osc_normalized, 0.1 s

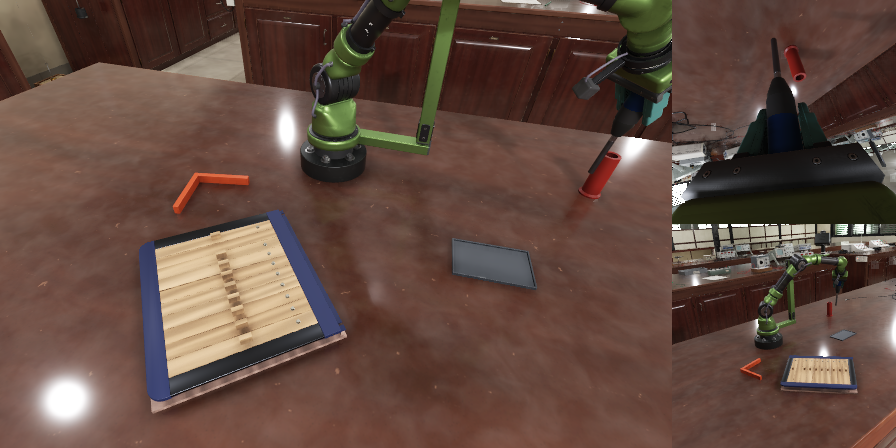R 54 567 260, -46 44 -77, -77 -63 10, 40. Camera 785 231 508, -72 -20 -66, -29 96 2

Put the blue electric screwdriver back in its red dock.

[-0.098, 0.102, 0.000, 0.008, 0.006, 0.014, 0.36]
